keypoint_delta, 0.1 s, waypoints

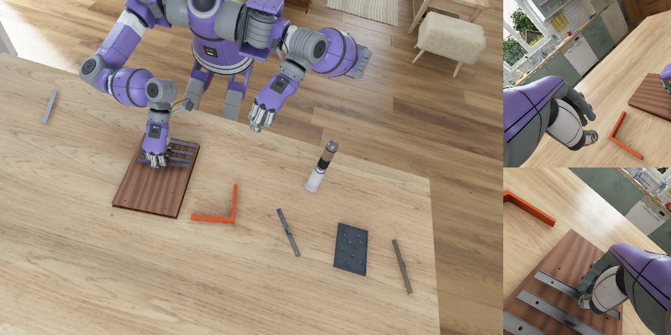R -174 850 614, 0 100 0, -15 0 -99, 5, tips 15 36 124, 24 55 125, 6 57 125, -10 41 61. L 100 609 580, -10 98 -14, 57 17 80, 15, tips 15 -32 124, 24 -62 126, 6 -62 125, -10 -40 66. Base. Camera 902, 11 81 58, 99 -13 0

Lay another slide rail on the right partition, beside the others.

R500508500501500495500499505t500505498i499498499m501499499r500500500 L499500500t500500500i500501500m500500500r500500499 B500500500
